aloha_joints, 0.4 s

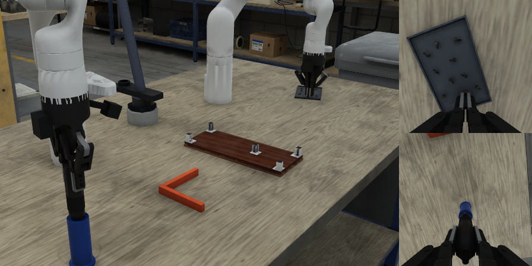R joints -39 27 -7 95 3 58 109, 439 -588 187, 0 1 -100, 98 -21 0, 28. L joints -35 35 15 126 -25 23 -23, 298 576 29, 0 -2 -100, 100 9 0, 2. Camera 1074 -1027 571, -58 72 -38, 77 63 1
[-0.618, 0.609, 0.269, 2.201, -0.441, 0.395, -0.406, 0.03, -0.688, 0.476, -0.120, 1.651, 0.058, 1.020, 1.908, 0.33]

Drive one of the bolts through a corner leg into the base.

[-0.603, 0.581, 0.291, 2.197, -0.425, 0.427, -0.418, 0.03, -0.688, 0.475, -0.120, 1.650, 0.059, 1.022, 1.908, 0.00]
